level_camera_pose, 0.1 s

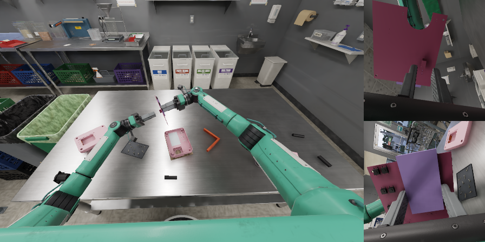R -102 448 531, -91 20 -36, -4 84 55, 56. L -163 482 520, 91 -20 36, -4 84 55, 24. Base. Camera 700, 0 72 70, 100 0 0
R475612383409520464496584555056 L459620380591480536496584555024 B500500500

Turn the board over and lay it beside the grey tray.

R475612383409520464496584555044 L461620381591480536496584555024
